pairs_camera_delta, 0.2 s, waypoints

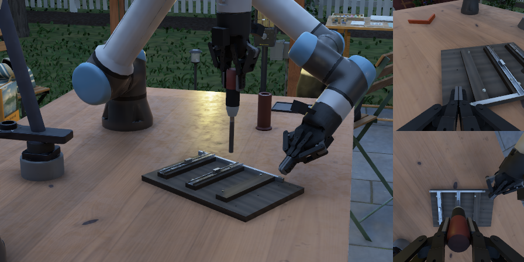R 82 -117 1407, 1 95 32, 72 22 -66, 31. L 202 72 1387, -62 75 -22, -59 -26 77, 0. Camera 1324, 0 -95 -31

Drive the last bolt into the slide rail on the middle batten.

R: position x=+0 y=-4 z=-2 grip=-21 | L: position x=+9 y=-23 z=+19 rotation rx=+3.0 ry=-2.3 rz=-0.5 grip=+7
